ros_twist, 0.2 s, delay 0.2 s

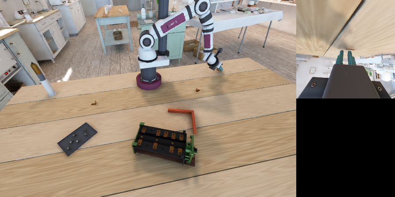R -22 537 21, -33 72 -61, -91 -42 1, 14. Camera 762 -117 539, -74 10 -66, 17 98 -4

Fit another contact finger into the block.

twist: {linear: {x: 0.000, y: 0.000, z: 0.000}, angular: {x: 0.00, y: 0.00, z: 0.00}}
gripper: {position: 0.006}
